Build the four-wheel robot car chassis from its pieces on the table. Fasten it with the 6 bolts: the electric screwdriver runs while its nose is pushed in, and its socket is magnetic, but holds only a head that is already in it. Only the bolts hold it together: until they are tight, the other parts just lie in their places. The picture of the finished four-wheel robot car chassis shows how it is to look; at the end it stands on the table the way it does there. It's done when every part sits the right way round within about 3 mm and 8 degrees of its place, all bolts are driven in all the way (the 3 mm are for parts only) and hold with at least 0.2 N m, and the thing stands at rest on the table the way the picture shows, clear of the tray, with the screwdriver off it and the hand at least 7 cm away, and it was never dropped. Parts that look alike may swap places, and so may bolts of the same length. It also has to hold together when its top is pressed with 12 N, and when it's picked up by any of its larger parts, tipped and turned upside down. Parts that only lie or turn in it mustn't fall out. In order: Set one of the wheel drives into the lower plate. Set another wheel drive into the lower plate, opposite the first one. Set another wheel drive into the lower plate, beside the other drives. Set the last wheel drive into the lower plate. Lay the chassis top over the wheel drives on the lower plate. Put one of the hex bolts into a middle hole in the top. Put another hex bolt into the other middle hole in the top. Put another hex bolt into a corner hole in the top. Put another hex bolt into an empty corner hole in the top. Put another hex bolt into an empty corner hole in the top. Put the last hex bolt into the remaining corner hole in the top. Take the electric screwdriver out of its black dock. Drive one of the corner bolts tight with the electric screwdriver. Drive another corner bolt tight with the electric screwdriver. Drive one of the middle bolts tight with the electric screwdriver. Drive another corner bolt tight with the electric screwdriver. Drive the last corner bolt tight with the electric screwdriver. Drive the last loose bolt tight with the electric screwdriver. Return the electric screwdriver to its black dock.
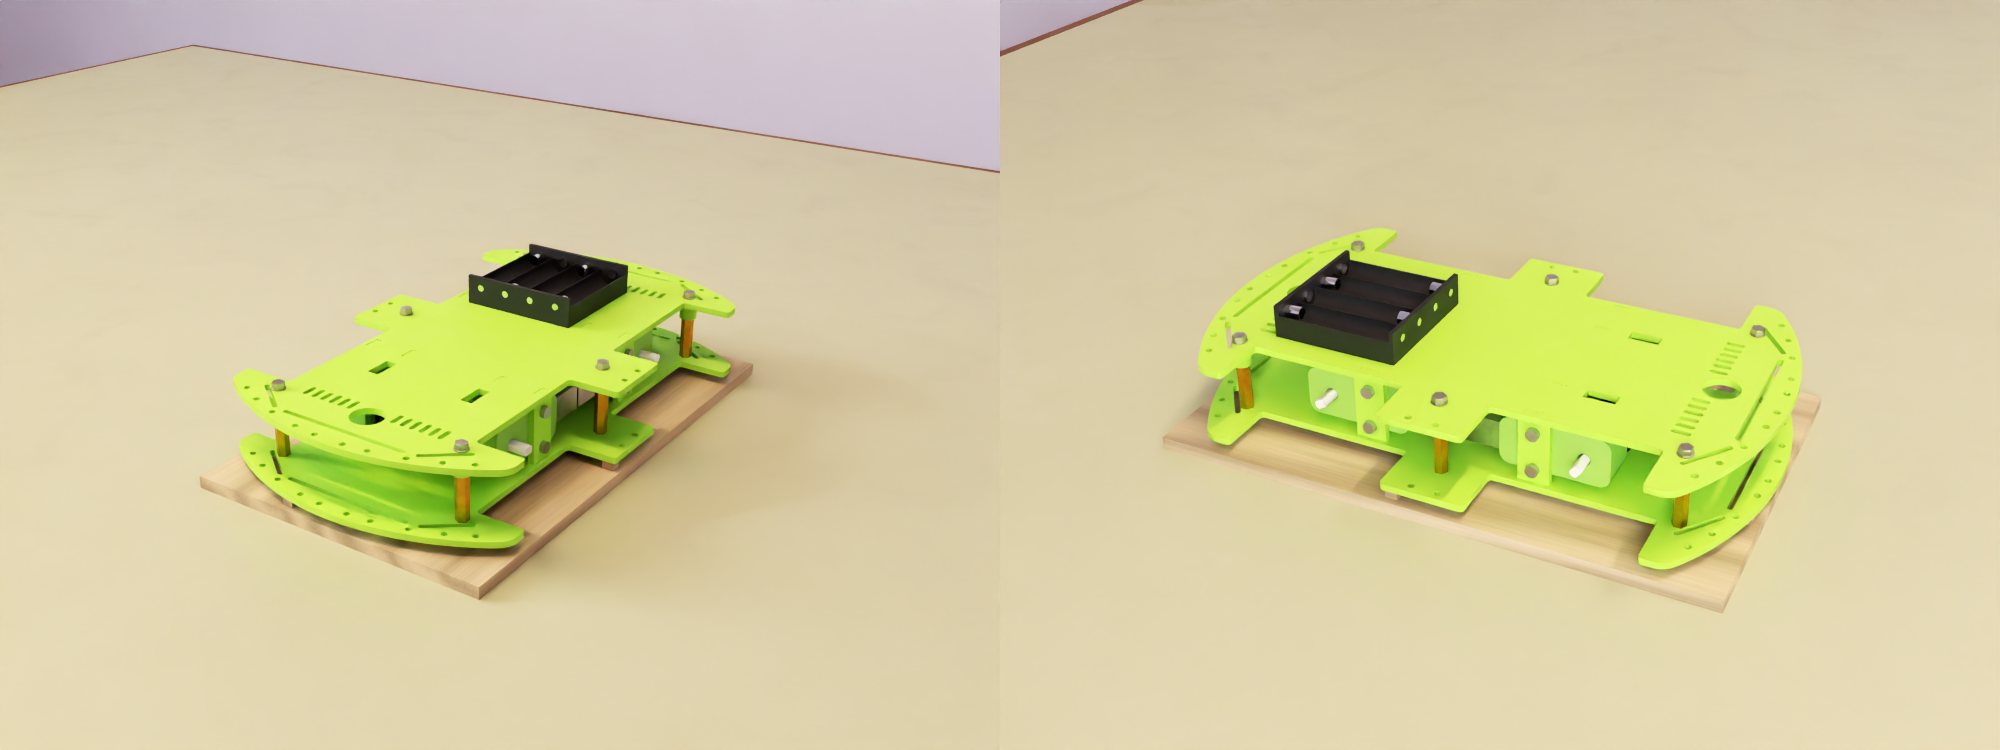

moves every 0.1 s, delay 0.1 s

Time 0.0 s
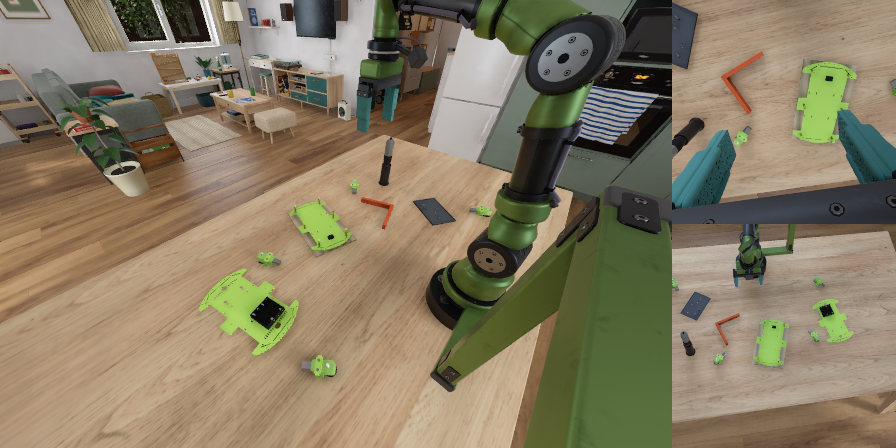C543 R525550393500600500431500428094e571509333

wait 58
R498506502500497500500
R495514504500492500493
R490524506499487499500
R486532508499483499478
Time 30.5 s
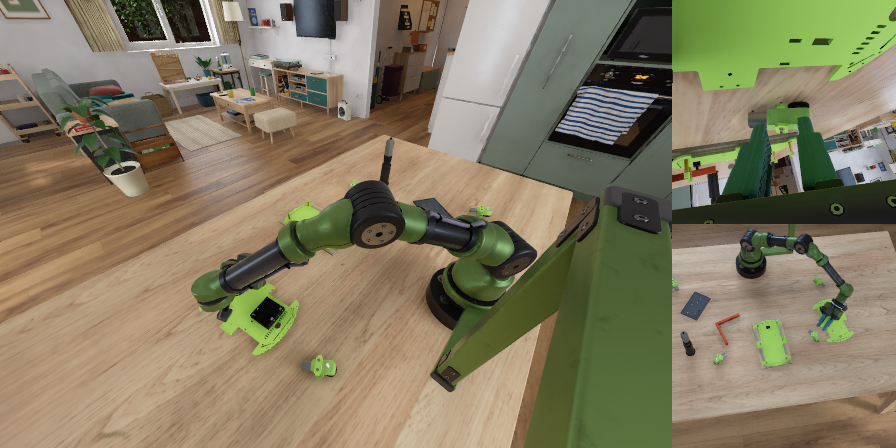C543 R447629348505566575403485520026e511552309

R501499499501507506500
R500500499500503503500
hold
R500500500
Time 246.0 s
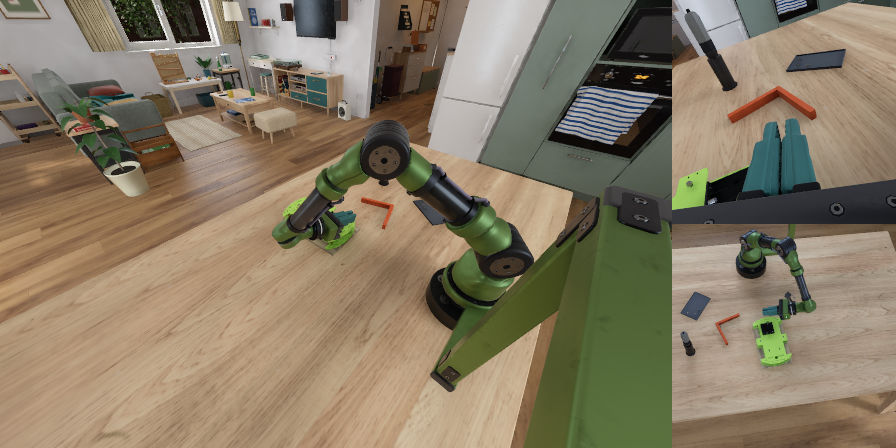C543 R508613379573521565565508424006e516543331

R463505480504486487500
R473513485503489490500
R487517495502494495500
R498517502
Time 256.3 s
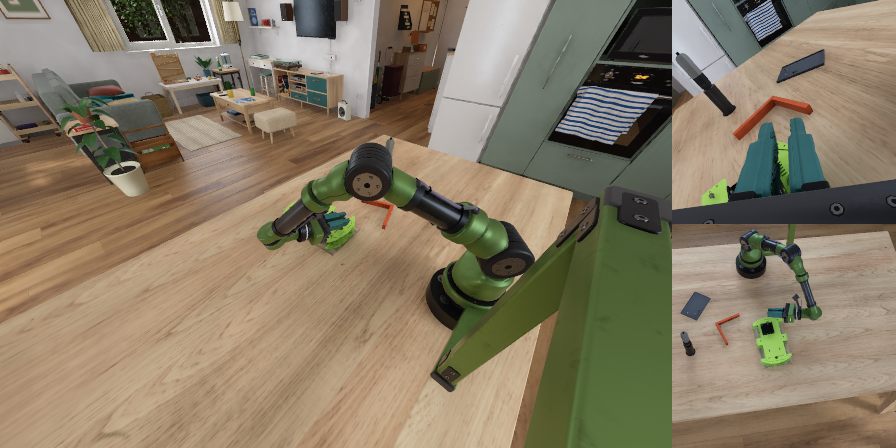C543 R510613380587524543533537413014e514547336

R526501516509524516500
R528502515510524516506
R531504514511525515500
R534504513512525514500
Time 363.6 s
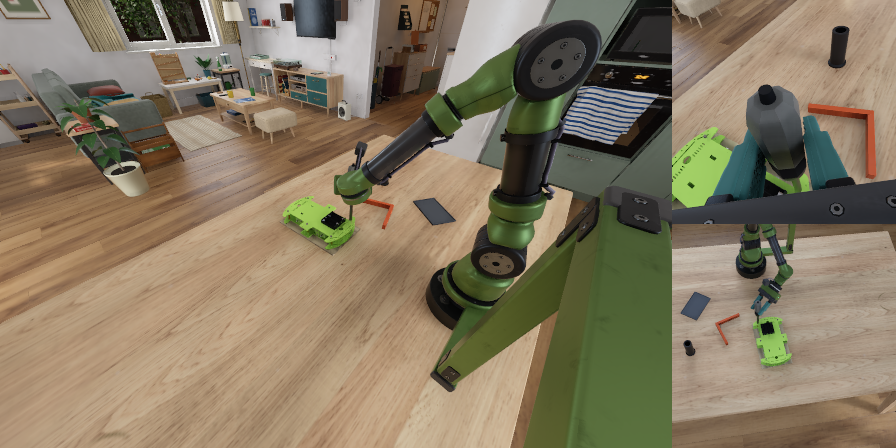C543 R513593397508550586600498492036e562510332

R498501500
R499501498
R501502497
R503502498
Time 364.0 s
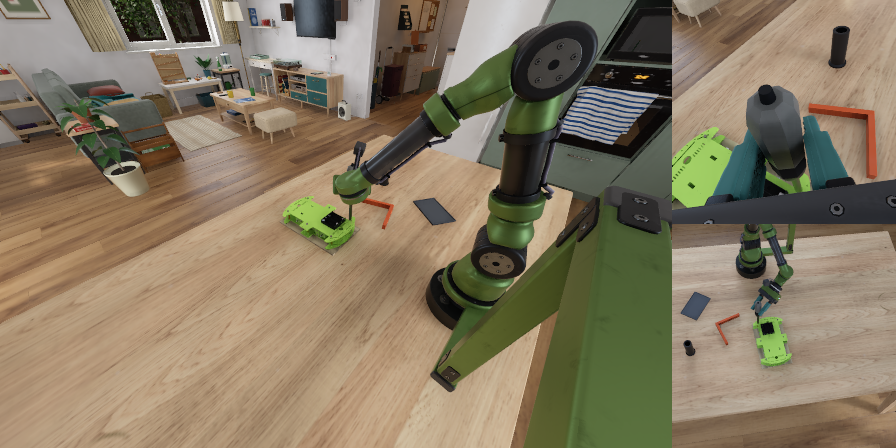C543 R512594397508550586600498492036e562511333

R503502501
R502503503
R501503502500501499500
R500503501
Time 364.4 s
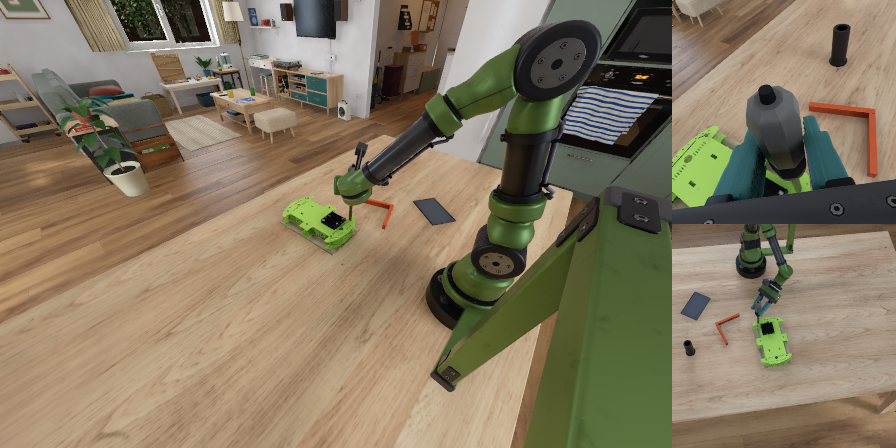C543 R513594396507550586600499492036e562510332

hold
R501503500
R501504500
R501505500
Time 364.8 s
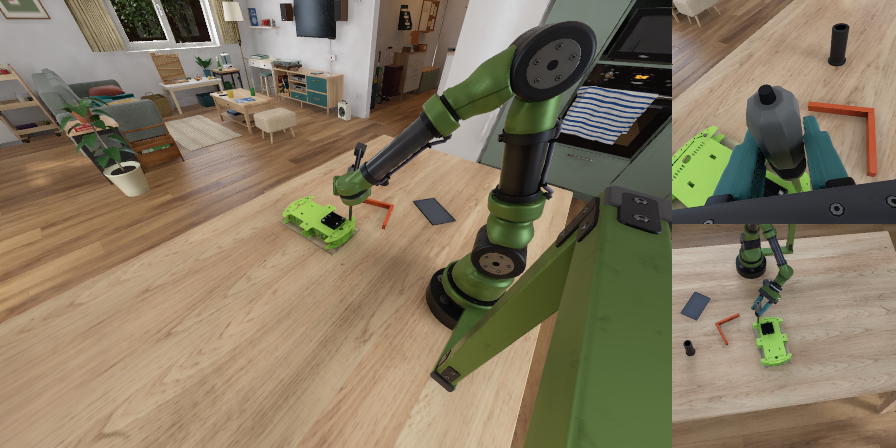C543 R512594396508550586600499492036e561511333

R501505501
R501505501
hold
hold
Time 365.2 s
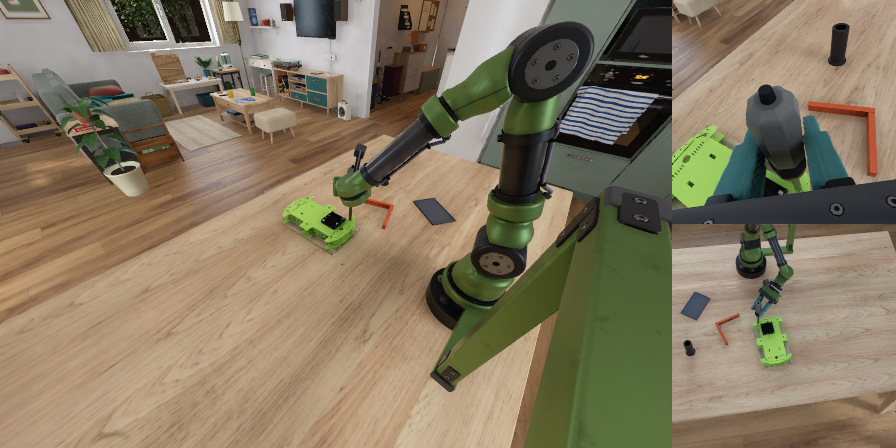C543 R512595396508550586600498492036e561511333

R501506501
hold
hold
hold
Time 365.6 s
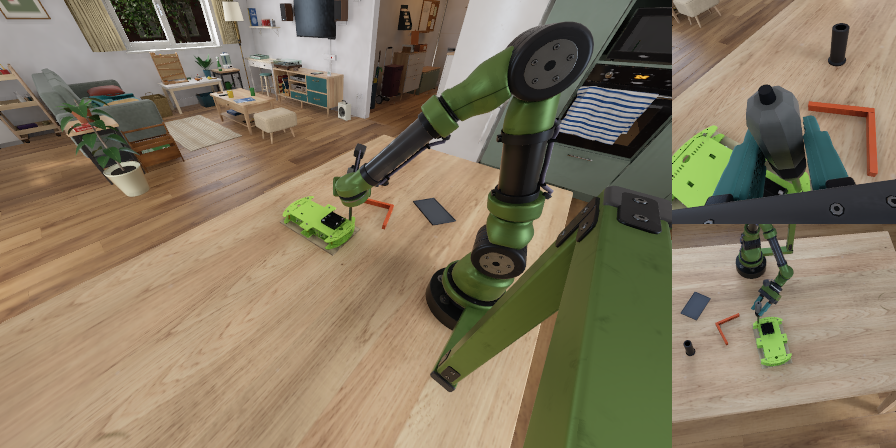C543 R512595396508550586600498492036e561511333

hold
hold
hold
hold
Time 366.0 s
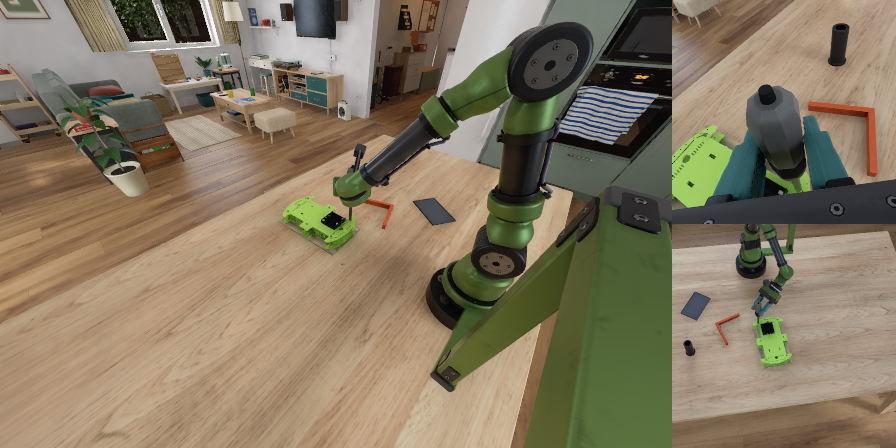C543 R512595396508550586600498492036e561511333

R501507501
hold
hold
hold
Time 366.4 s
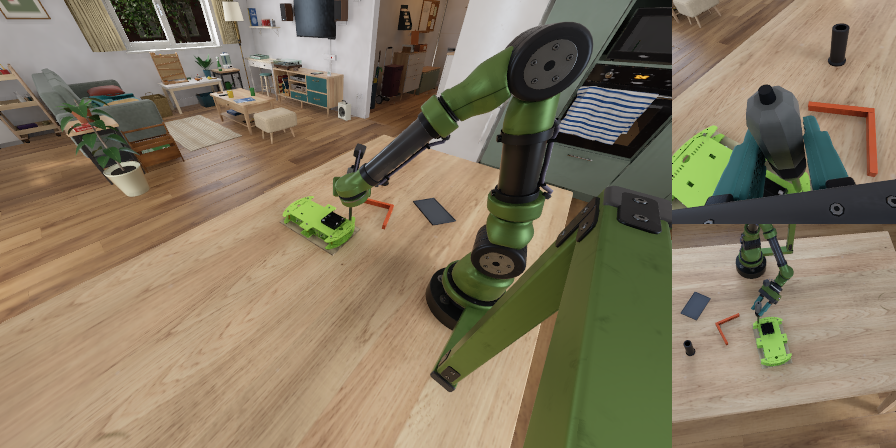C543 R512595396508550586600498492036e561511333

hold
hold
R501508501
hold
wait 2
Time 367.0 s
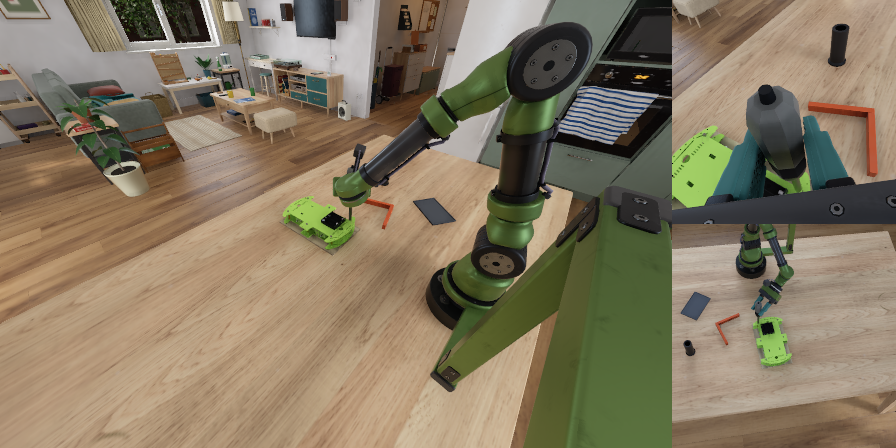C543 R512595396508550586600498492036e561511333

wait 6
R501509501
hold
hold
hold
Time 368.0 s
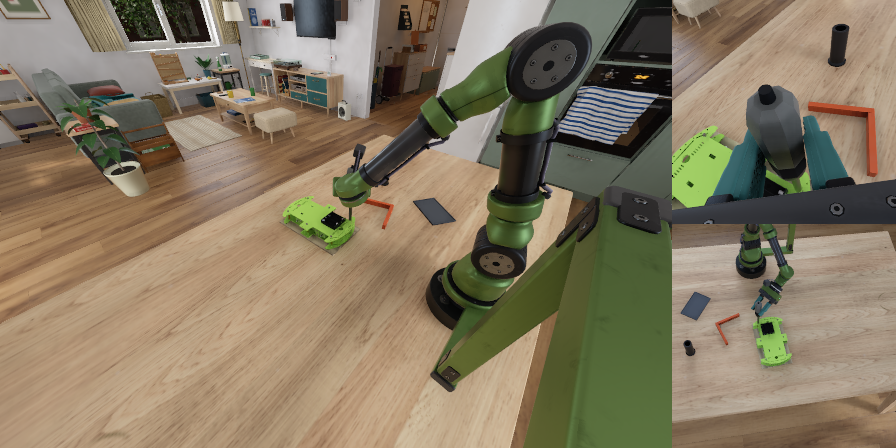C543 R512595396508549587600498491036e561511333

R502510501
hold
hold
hold
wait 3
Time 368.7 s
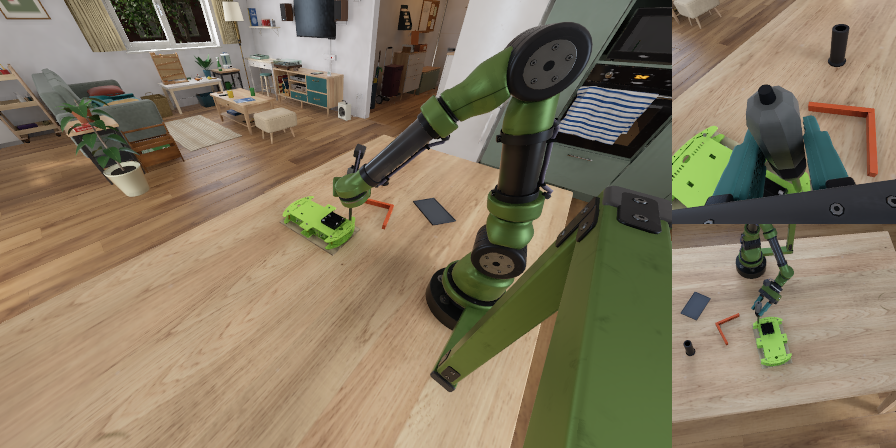C543 R512595396508549587600498492036e561511333

R501509502
R501507502
R501505502500499500500
R501504501500497500500
R501503501500495500500
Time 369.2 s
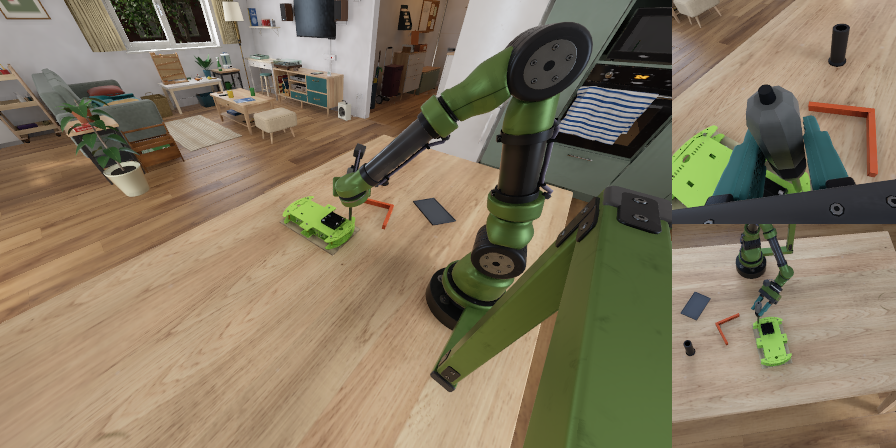C543 R512595396507550586600498493036e561511333

R500502501500495500500
R500500501500497500500
R500498501
R501496501
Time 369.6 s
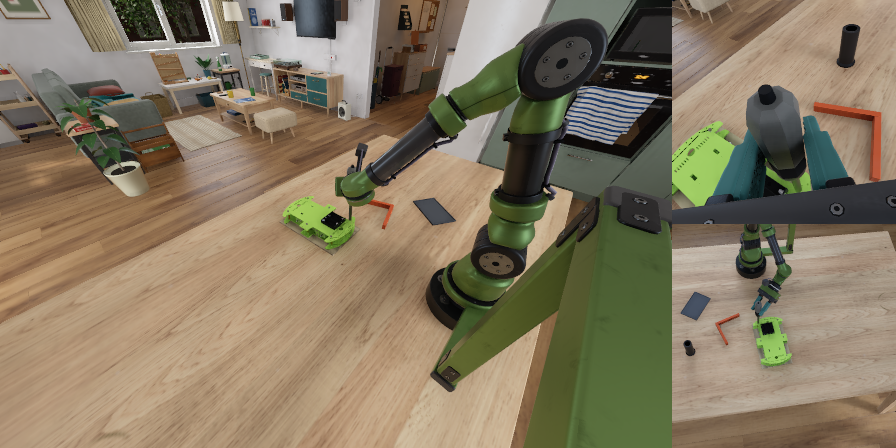C543 R512594396502550587600498498036e563510332

R501494503
R501492503
hold
hold
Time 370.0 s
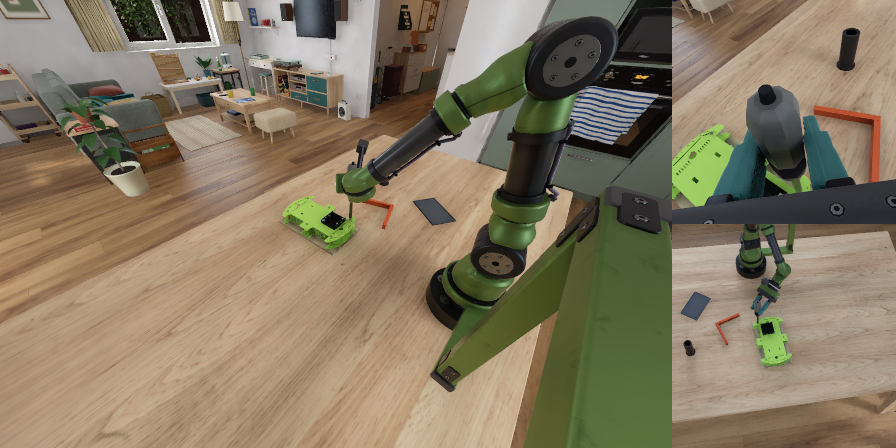C543 R512592397502550587600498498036e565510330

R500499500
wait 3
R500499500
R500498501500502500500
R501498502500504500500
R501498502500505500500
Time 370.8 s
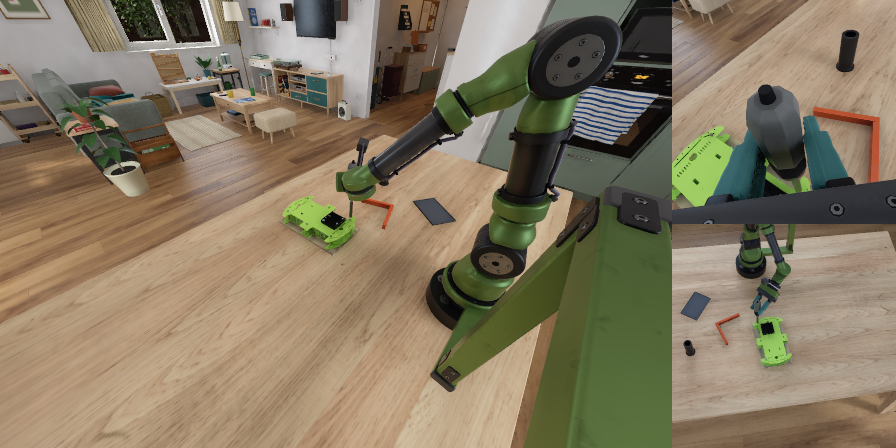C543 R512591398504550587600498496036e565510331

R501498502501504500500
hold
R500499501500501500500
hold
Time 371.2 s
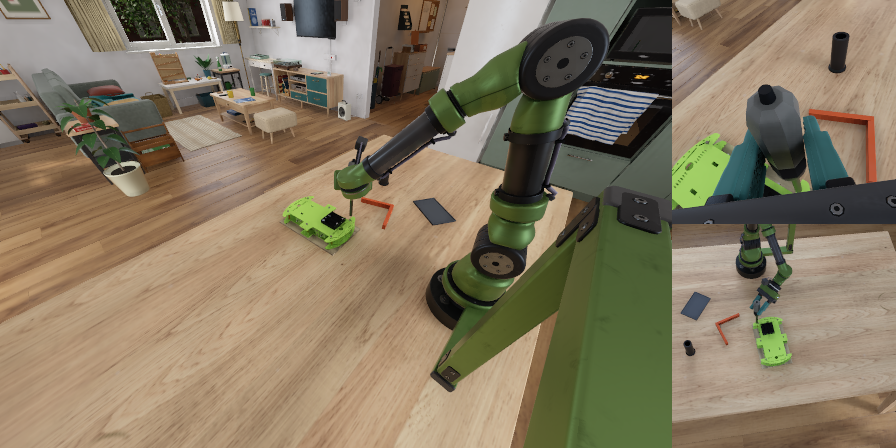C543 R513591398508549587600498492036e563510332

R500499500
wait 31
R500500499
R499502497
R499503495
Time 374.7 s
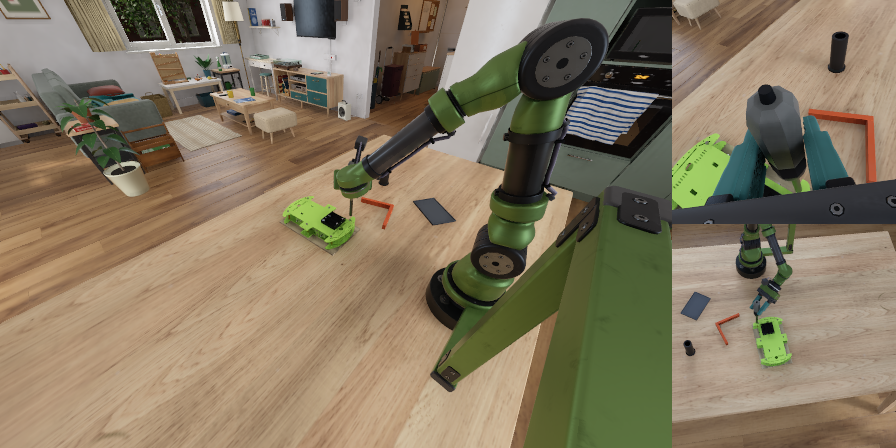C543 R513591398508550586600498491036e563510332

R500503495
R500503497
R500503499
R500502499
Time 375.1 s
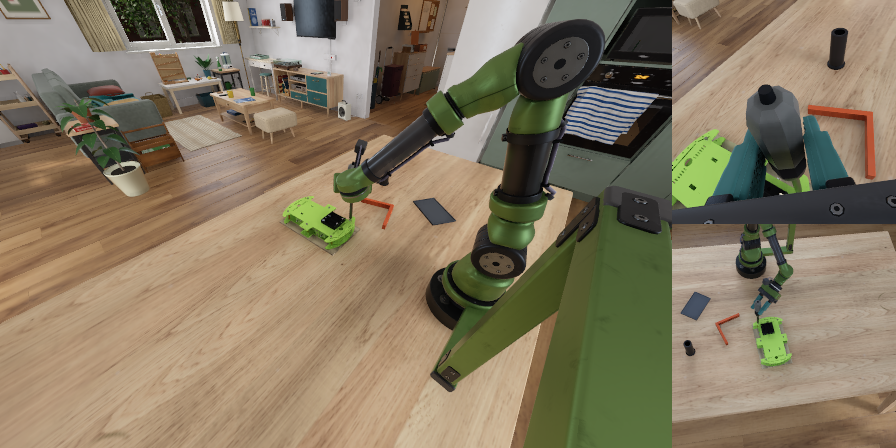C543 R513592397508550586600498491036e562510332

R499501499
R499501499
R501501499
R502500500
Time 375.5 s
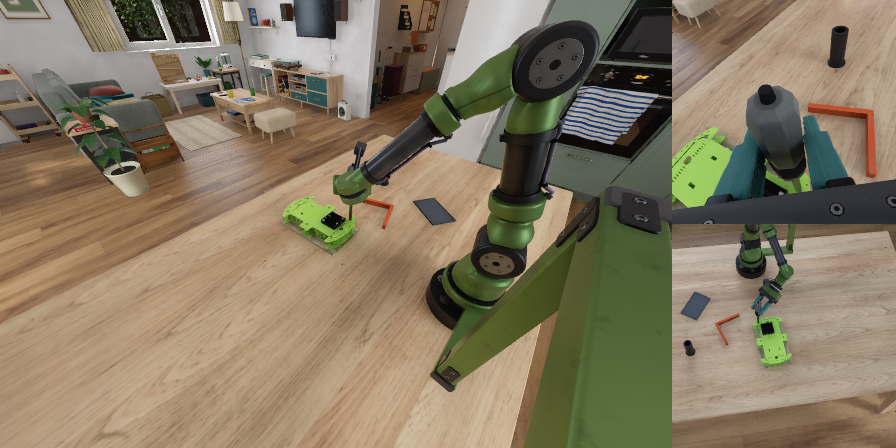C543 R512593396508550586600498491036e562511332

R501501502
R499501503
R498502501
R499502499
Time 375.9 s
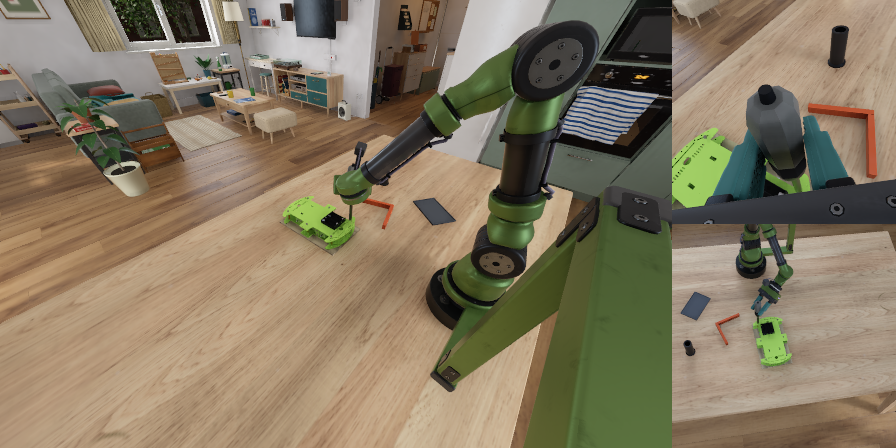C543 R512594397508550586600498491036e561511333

R500502498
R502502498
R503502500
R502503502
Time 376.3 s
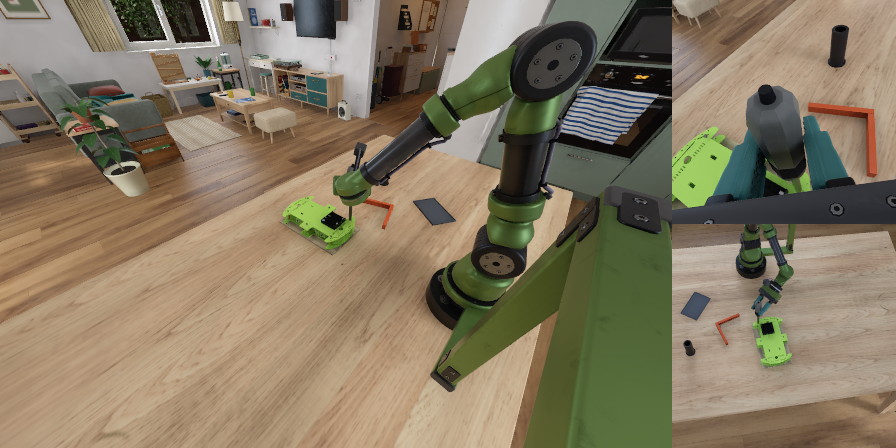C543 R512594396508549587600499492036e562511332

hold
R500503502
R501503501
R501504500
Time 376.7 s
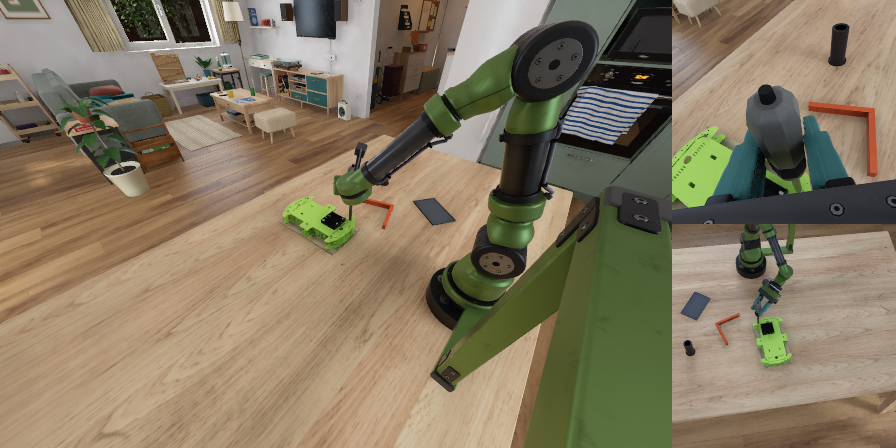C543 R512594396508550586600499491036e561511333

R501504500
R501505501
R501505501
hold
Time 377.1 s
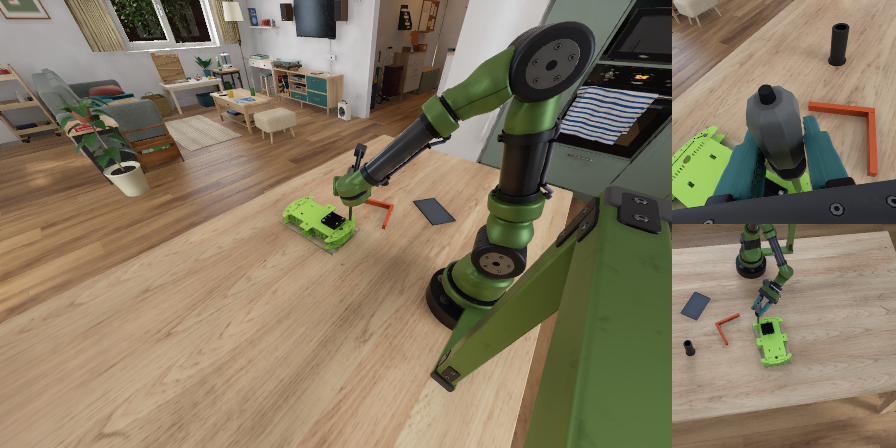C543 R512595396508550586600499492036e561511333

R501505500
hold
R501506501
hold
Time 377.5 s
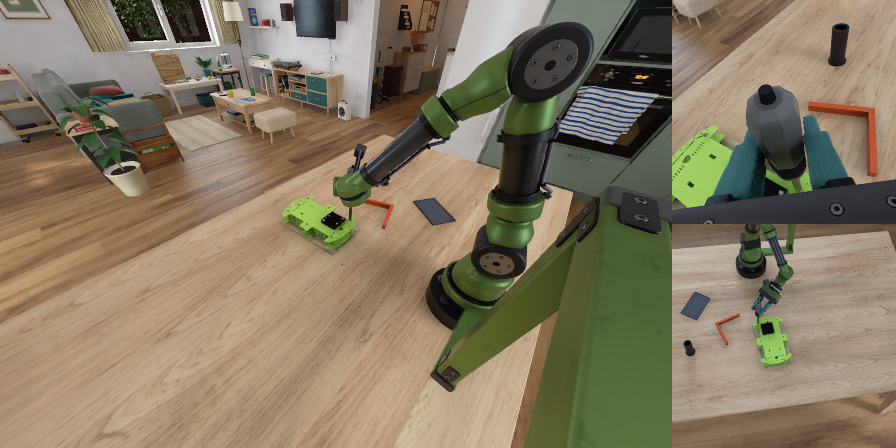C543 R512595396508550586600498492036e561511333

hold
hold
hold
hold
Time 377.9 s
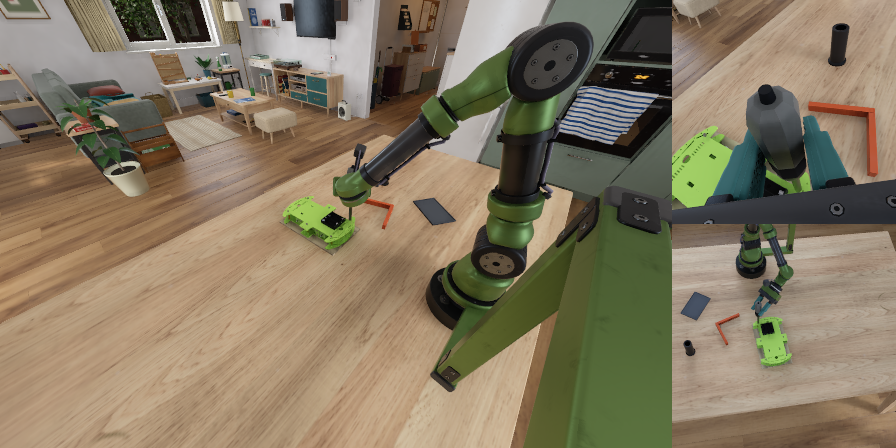C543 R512595396508550586600498492036e561511333

R501507500
hold
hold
hold
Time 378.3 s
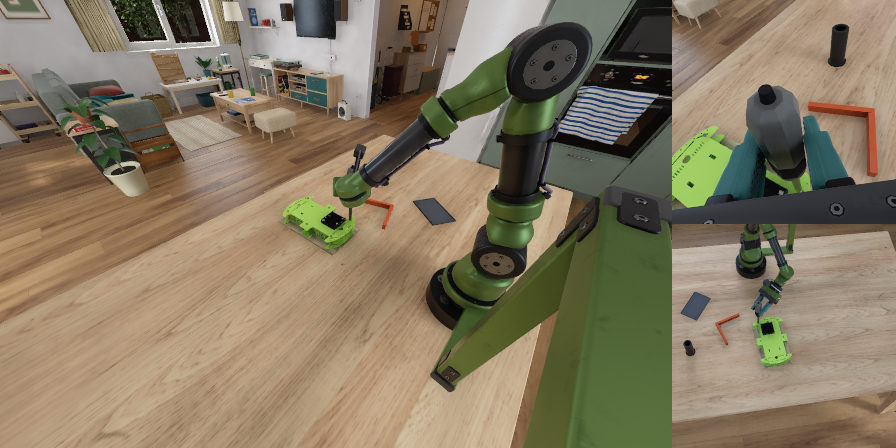C543 R512595396508549587600498491036e561511333

R501508501
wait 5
R502508501
hold
hold
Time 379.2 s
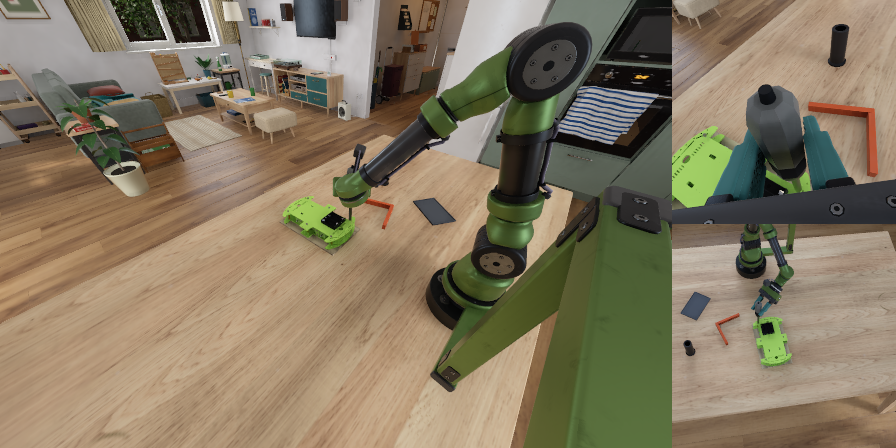C543 R512595396508549587600498491036e561511333

R502509501
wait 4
R502510501
hold
hold
hold
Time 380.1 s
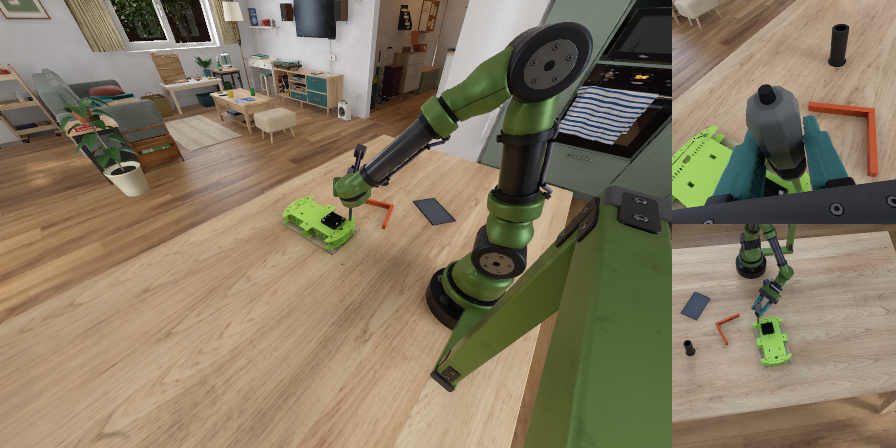C543 R512595396508549587600499491036e561511333

hold
hold
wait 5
R501508502
R501506502
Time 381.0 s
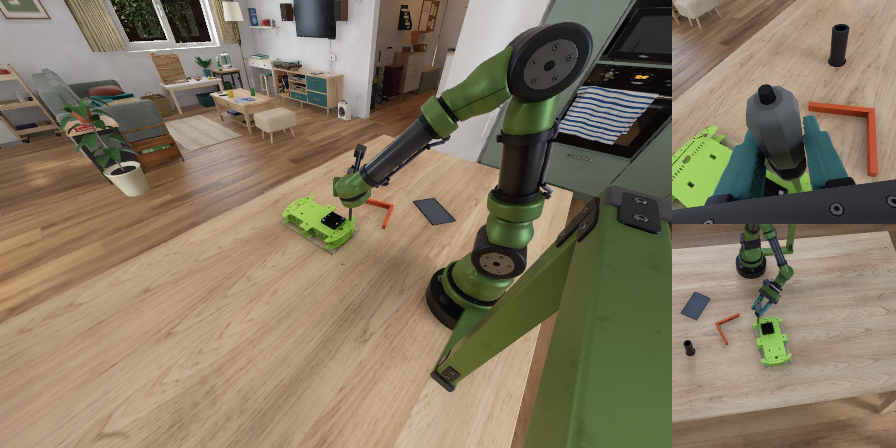C543 R512595396508549587600499491036e561511333

R501505501500498500500
R501504501500496500500
R501502501500495500500
R501501501500496500500
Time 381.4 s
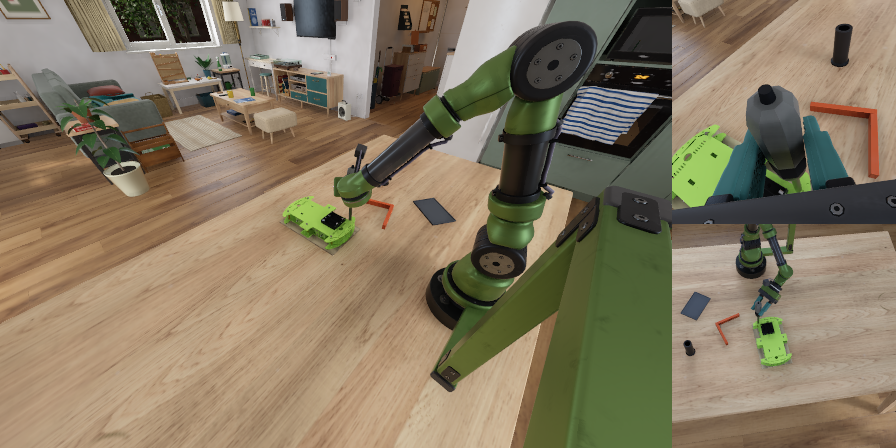C543 R512595396505550587600499494036e562511332

R501499500
R501498500
R501496501
R501493502
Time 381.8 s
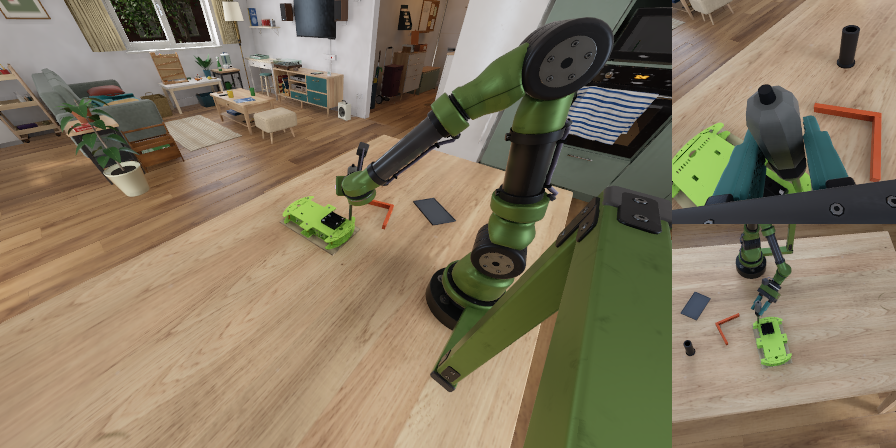C543 R512594396502550587600499498036e564510331

R500492502
hold
hold
hold
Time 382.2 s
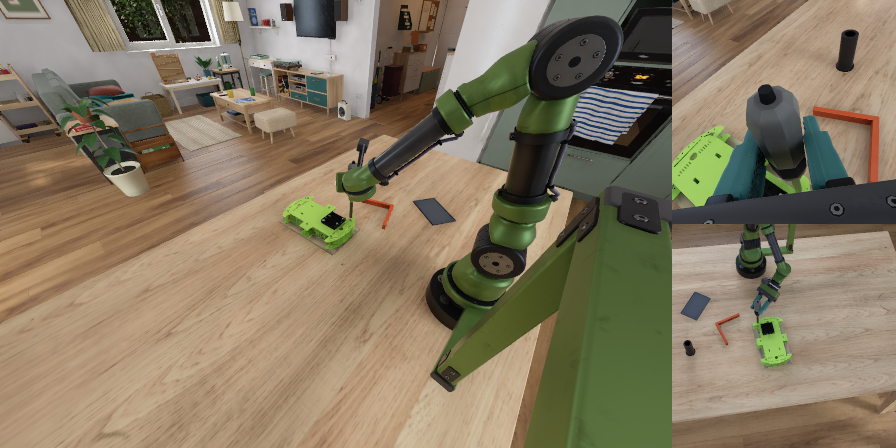C543 R512592397502550587600499498036e565510330

hold
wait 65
R500499502500501500500
R501498503500503500500
R501497504500505500500
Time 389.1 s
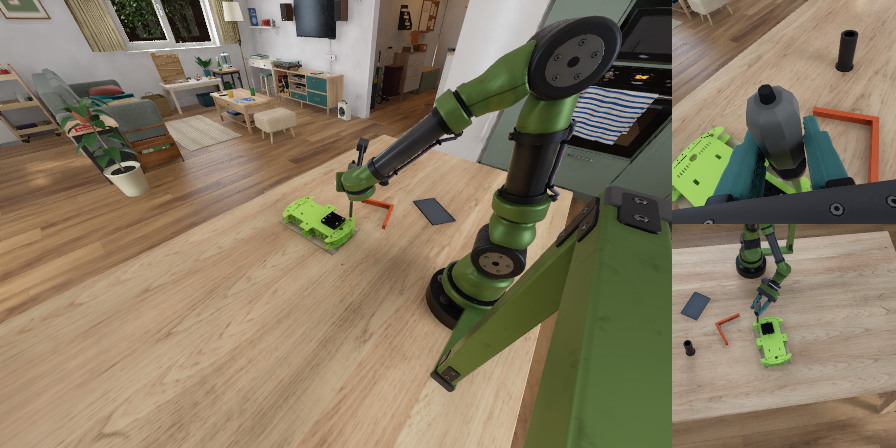C543 R513591397503550587600499497036e565510330

R501498504500505500500
hold
hold
hold
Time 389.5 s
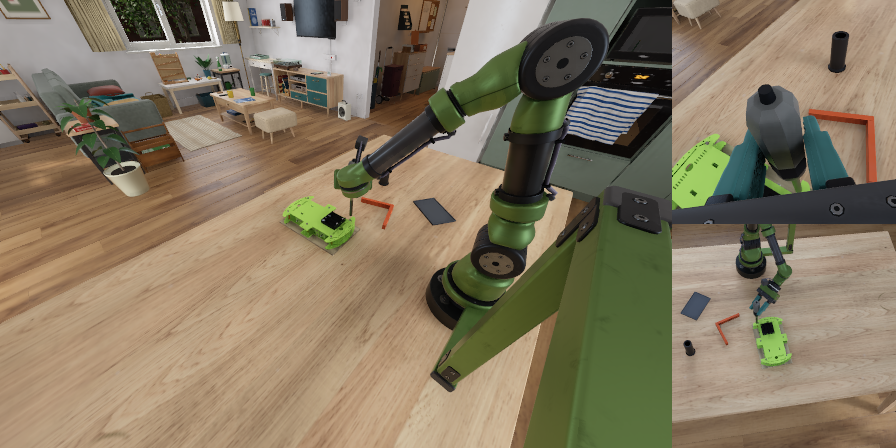C543 R513591399508550586600499492036e563510332

hold
hold
hold
R500499500
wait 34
R500499499
R500500497
R500502495
R499503495
R498503496
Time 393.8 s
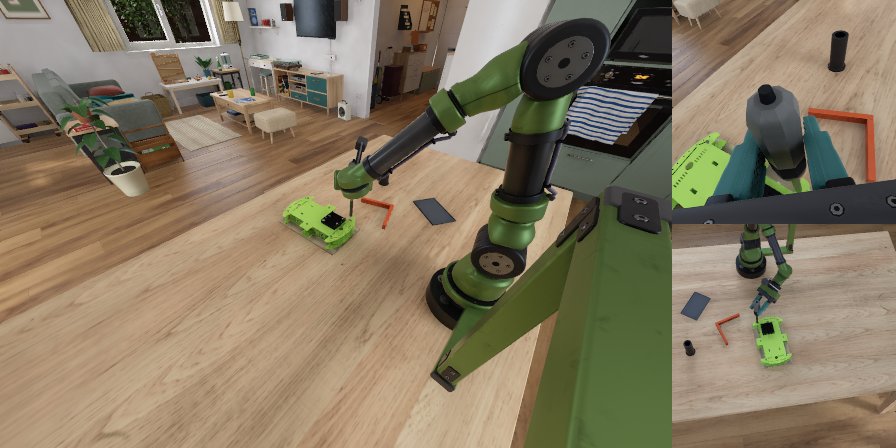C543 R513592397508550586600499491036e563510332

R498502497
R499502498
R500502499
R500502500
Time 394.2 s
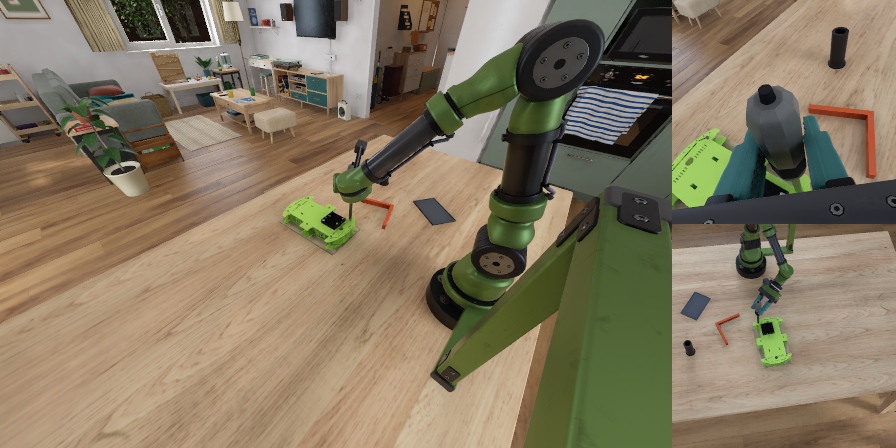C543 R512593396508550586600499492036e562510332

R500502500
R500502500
hold
R500501500
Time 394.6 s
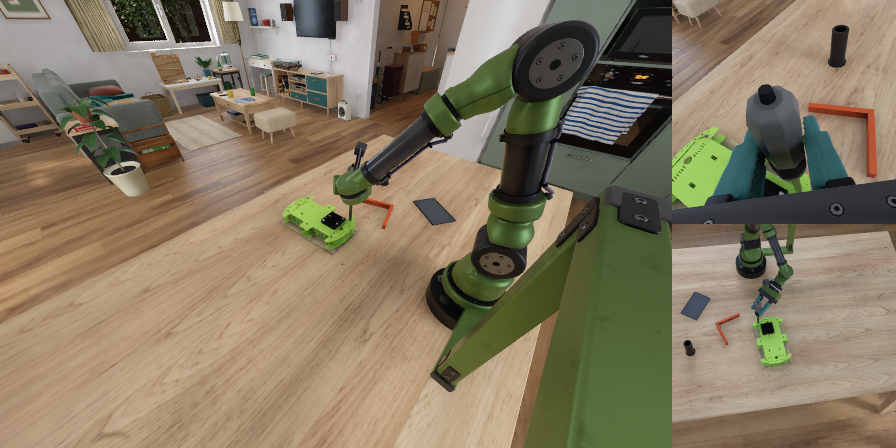C543 R512594396508550586600499492036e562511332

R501501501
R501501502
hold
R501501502
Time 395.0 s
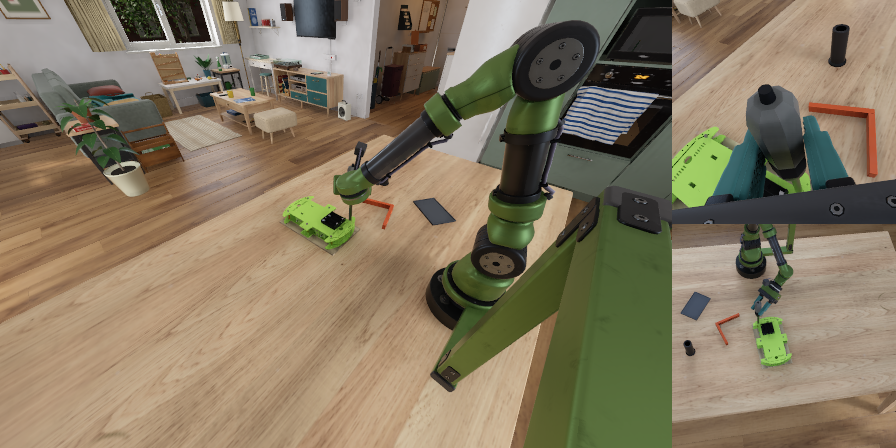C543 R512594397508550586600499492036e562511332

R501501502
hold
hold
R501500502
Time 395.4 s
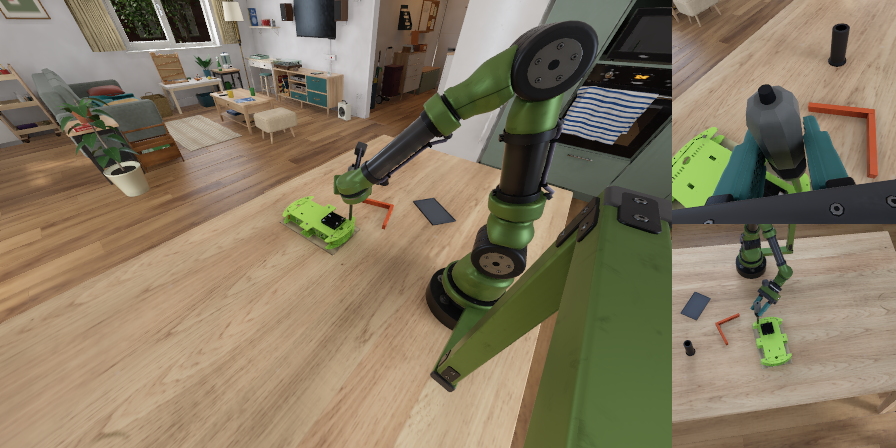C543 R513594397508550586600499492036e562511333

hold
hold
hold
hold
